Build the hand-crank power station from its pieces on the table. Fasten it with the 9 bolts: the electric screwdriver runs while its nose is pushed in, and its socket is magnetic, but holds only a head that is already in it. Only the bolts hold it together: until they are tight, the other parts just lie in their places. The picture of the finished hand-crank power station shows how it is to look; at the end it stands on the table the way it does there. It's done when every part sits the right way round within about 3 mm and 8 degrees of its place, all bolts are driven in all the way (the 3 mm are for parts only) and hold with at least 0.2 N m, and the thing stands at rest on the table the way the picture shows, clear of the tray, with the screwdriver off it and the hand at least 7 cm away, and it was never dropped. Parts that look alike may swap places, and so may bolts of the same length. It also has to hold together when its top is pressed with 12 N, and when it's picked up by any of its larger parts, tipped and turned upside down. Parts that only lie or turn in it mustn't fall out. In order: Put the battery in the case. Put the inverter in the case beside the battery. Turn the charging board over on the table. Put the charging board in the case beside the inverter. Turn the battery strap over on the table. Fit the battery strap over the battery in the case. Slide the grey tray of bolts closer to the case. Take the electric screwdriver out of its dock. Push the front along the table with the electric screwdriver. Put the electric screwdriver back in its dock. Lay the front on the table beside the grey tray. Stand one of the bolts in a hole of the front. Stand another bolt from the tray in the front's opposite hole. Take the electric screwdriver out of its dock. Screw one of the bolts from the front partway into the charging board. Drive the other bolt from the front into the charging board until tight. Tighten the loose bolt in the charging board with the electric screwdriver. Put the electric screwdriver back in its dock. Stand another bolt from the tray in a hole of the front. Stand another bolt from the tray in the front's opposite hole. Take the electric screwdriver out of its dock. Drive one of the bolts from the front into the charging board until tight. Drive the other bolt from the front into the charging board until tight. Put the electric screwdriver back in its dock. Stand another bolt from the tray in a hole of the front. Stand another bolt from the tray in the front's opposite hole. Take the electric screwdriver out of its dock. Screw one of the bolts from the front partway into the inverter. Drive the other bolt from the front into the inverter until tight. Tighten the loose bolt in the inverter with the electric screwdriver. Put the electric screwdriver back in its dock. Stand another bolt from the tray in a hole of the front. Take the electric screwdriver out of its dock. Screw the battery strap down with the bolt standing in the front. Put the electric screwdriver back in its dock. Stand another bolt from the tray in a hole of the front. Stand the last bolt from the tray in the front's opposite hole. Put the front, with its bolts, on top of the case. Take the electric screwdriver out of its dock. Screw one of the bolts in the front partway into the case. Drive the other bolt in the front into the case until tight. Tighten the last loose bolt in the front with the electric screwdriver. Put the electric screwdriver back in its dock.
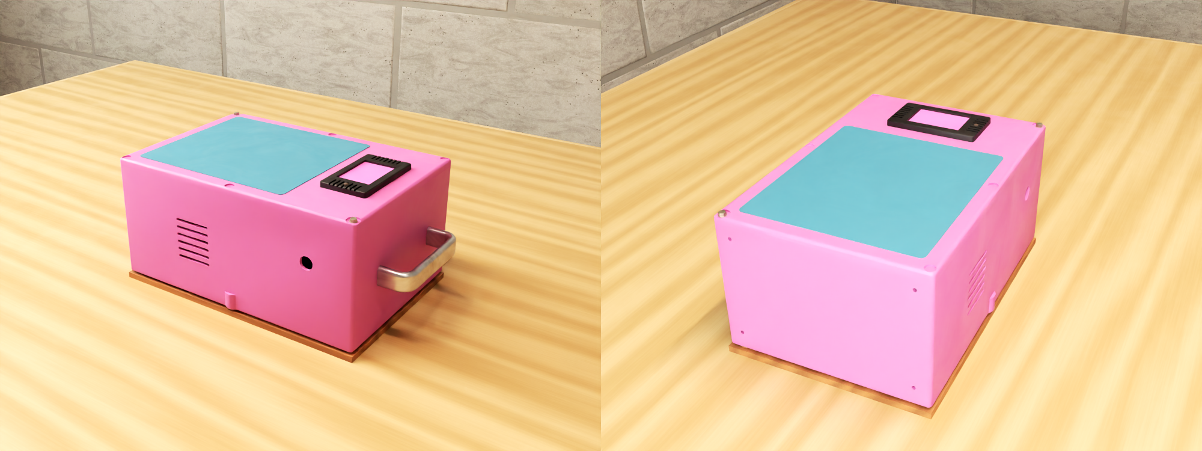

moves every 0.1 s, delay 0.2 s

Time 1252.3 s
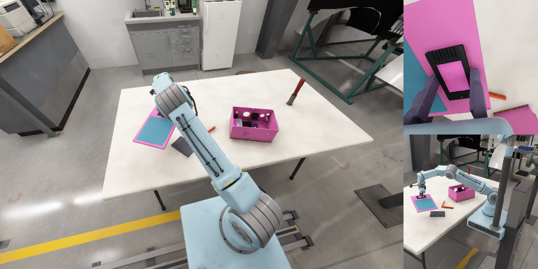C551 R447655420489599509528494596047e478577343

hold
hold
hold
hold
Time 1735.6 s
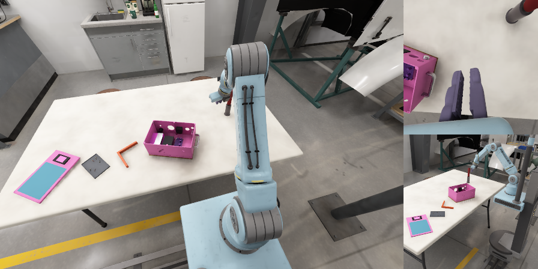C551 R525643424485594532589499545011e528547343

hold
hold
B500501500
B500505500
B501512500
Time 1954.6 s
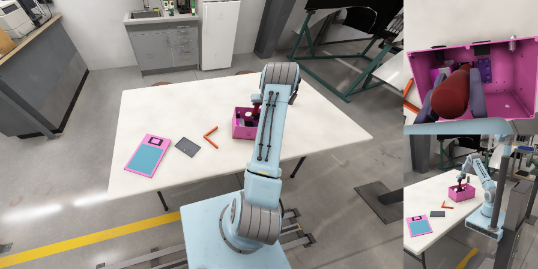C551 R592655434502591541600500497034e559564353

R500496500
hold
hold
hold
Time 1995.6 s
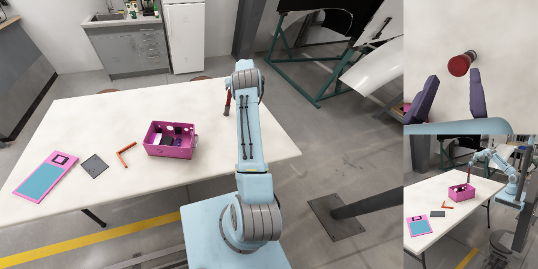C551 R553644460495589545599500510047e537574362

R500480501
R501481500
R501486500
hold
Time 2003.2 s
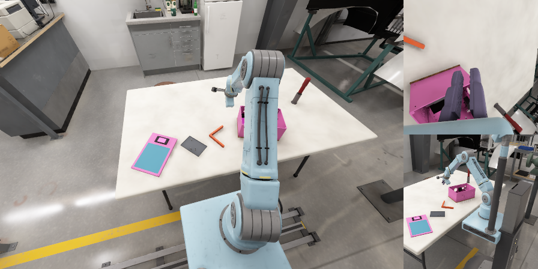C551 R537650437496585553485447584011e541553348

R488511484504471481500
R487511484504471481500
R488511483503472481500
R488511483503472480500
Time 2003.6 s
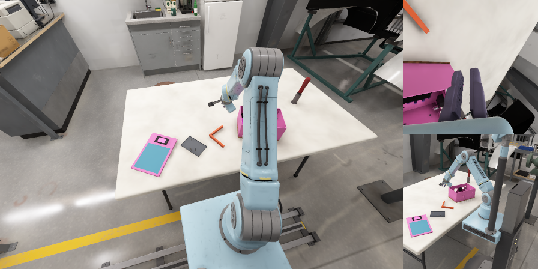C551 R532654430496583555438454563011e537551347

R488511483503472481500
R488512482503472480500
R488512483503473480500e461503497
R487512483503473480500
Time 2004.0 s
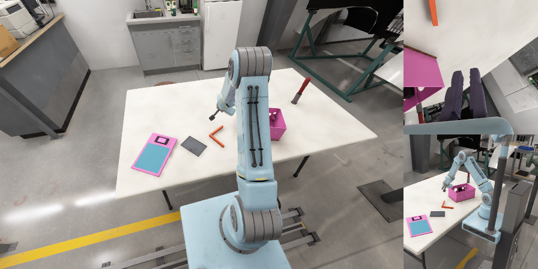C551 R527659423496582557407476527011e527551346

R488511483503473480500
R491509486503477482500
R494505492502487490500
hold
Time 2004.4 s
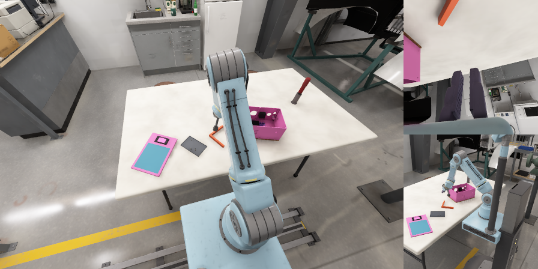C551 R521664415496580560401505487011e510554344

hold
hold
hold
R497502496501493495500
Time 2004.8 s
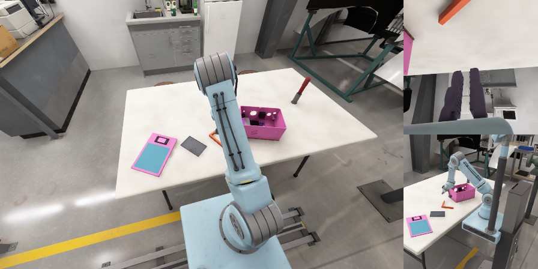C551 R520665414496580560403511480011e508554344

R492506489502482486500
R488509485503475480500
R488510484504473478500
R489510484504473478500
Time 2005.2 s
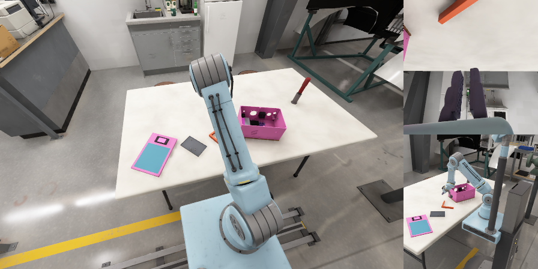C551 R518667411496579561410524464011e498557342

R488511483503473478500
R488511483503474478500e454527485
R488511483503474478500
R487511483503474478500
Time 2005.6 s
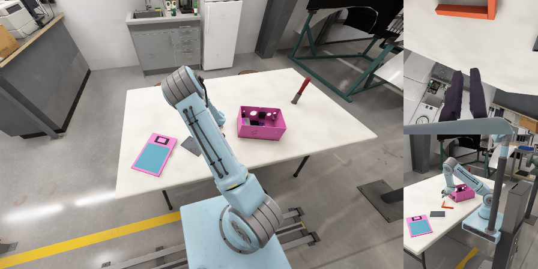C551 R513671404497577564444551435011e479567337

R488511484504474478500
R488511484504475477500
R489511484503474477500e461540474
R489511484503475477500
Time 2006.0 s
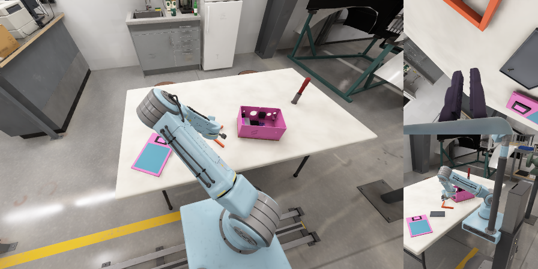C551 R507676396497574567499567426011e462581328

R488511483503475477500
R487510482503475476500
R488510483503475476500
R488511484503475476500
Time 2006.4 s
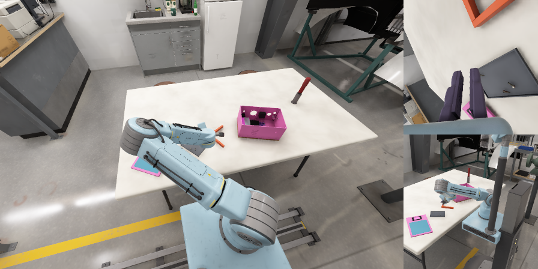C551 R502680389497573569549561438011e447598315

R488512484503475476500
R488512483503476476500e484552458
R488511484503476476500
R488511484503476476500
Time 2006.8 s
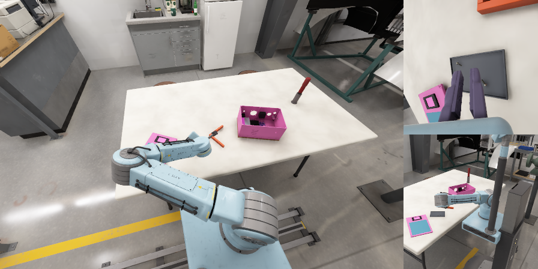C551 R497684382497571571583541462011e439619298

R489510485503477476500
R490515489503482480500e504545463
R493517497502488487500
R496515501501494494500
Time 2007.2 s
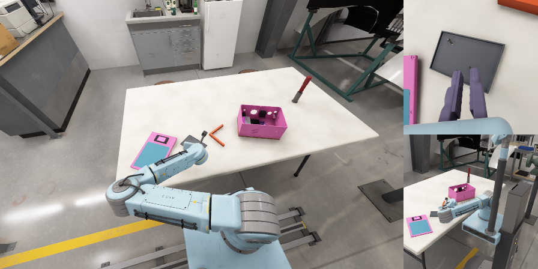C551 R492687376497569573600509495011e437637281

R498508500500498498500
hold
R501499500
hold
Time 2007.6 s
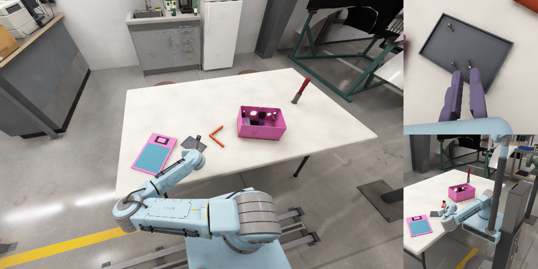C551 R490694375497568573600500504011e438645278

hold
hold
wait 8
R500502502500499500500
R500503504
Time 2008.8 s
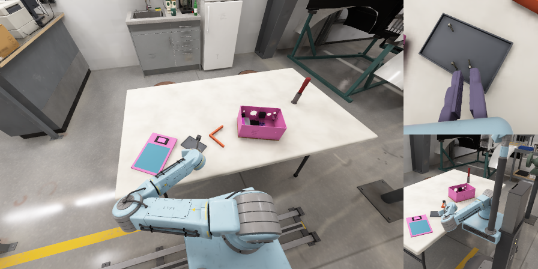C551 R491694375497568573600500503011e438644278

R500504504500498500500
R500503504
R500503504500499500500
R500503505500499500500e500497508
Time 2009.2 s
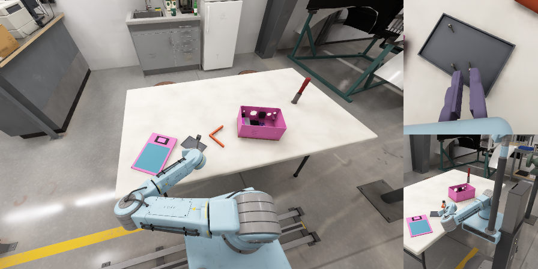C551 R491696377496568573600500506011e439646280

R500503505500498500500
R500503505e500496509
R500504504500499500500
R500504504500499500500
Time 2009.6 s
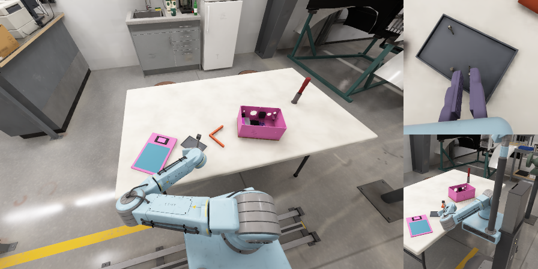C551 R490697379494568573600500508011e439645284

R500504504500498500500
R500505503
R500505501
R500504499
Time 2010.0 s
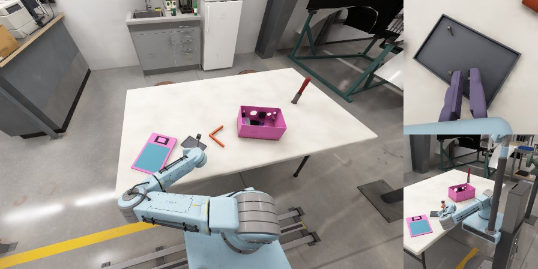C551 R491699381493568573600500510011e440646285

hold
R500502500
hold
R500500500
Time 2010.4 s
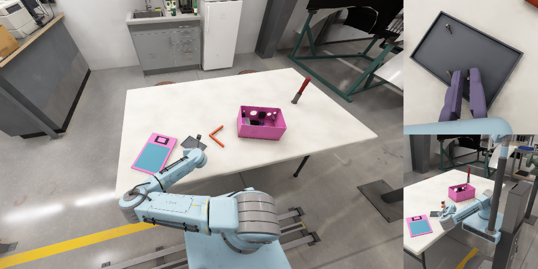C551 R491700381493568573600500510011e440647285

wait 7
R500500500500500500489
hold
hold
hold
hold
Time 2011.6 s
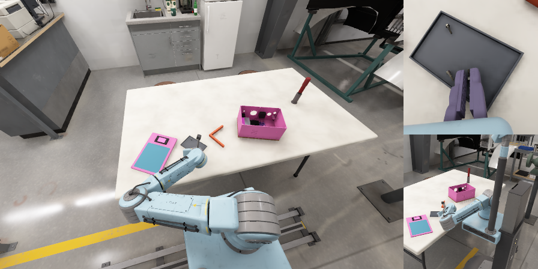C551 R491700381493568573600500510006e440647285

hold
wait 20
R500499500
R499493498498502501500
R498488493495504504500
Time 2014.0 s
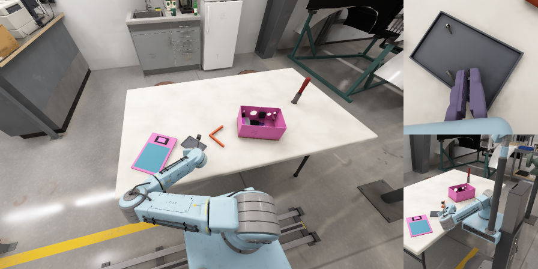C551 R491700381493568573600500510006e440647285

R497488484489508508500
R496492476483513511500
R493492474478518512500
R489492478476520513500e504424523
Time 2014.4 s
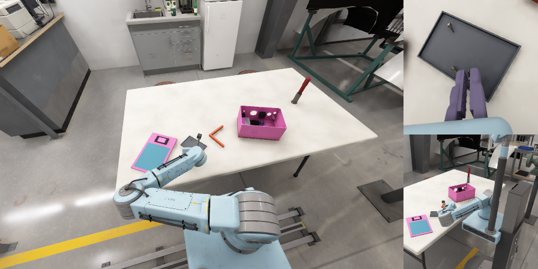C551 R489696376493575566600509500006e437629289

R484492491477520511500
R479492505479519509500
R475492516481518507500
R473493523484516505500e520465532
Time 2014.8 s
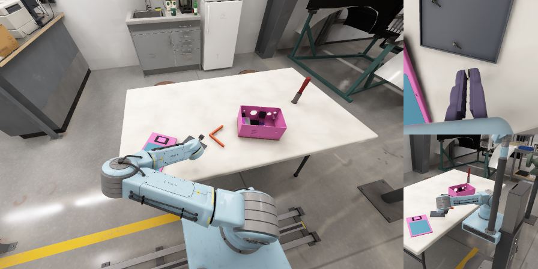C551 R484692369493592540592521467006e441598301

R472493528486514503500
R472493530486513502500
R472493531487513502500e519492532
R472494531488513502500
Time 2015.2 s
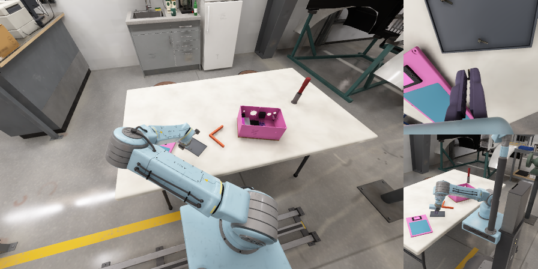C551 R472690380494598518580516442006e450588314

R473496532489513501500
R479502526491510500500
R486507517494506500500
R493508508497504500500
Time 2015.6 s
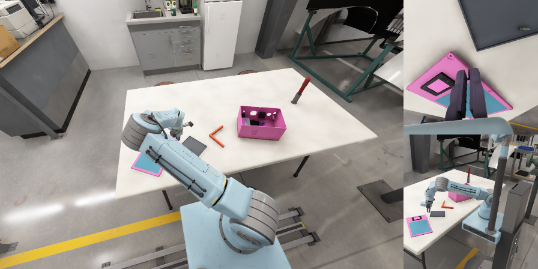C551 R460688394494600501567504426006e456592326

R497505503
hold
hold
hold
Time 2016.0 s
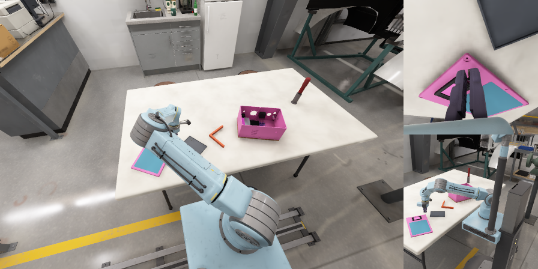C551 R458690396494600498564502424006e457595329

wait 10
R500501500
R500503500
R500505501
R501506501
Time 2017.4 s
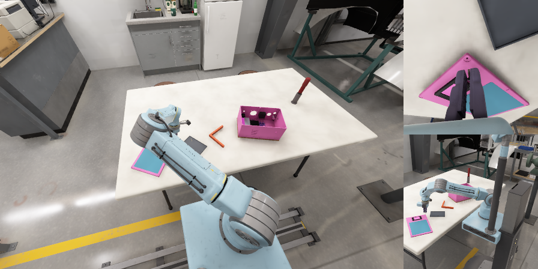C551 R458691396494600498564502424006e457595329

R501506500
R501506500
R501506500
R501505500
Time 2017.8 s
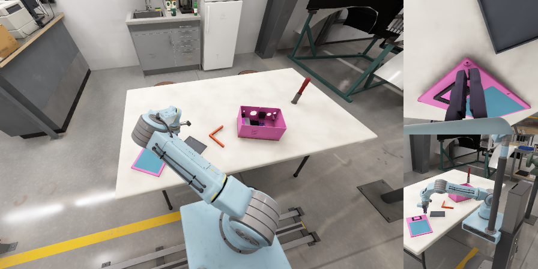C551 R458694397494600498564502424006e457597330

R500505500
R500504500
R500503500
hold
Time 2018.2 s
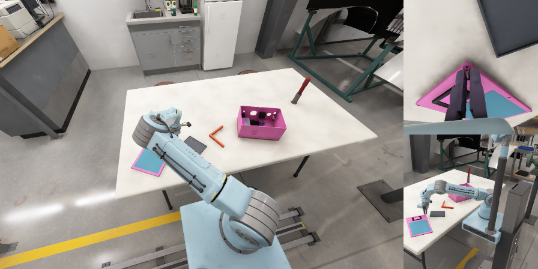C551 R458696397494600498565502424006e457598330

R499501501
R499502501499500502500
R500502500497500504500
R500501499495500506500
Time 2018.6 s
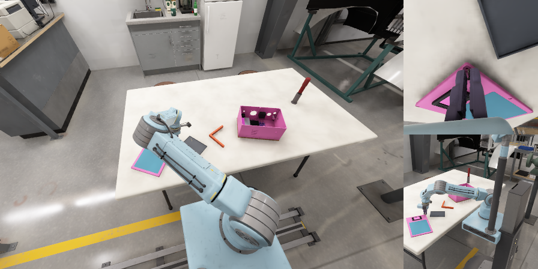C551 R458696397493600498564503424006e457599331

R499501500494499507500
R500501501492499509500
R501501500491500510500
R502501500491501511500
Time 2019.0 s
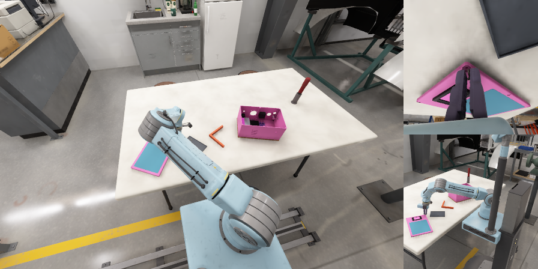C551 R458696397483598489565503424006e463597338

R501501501491500511500
R501502501492500510500
R501502501493500508500
R501502500495500506500
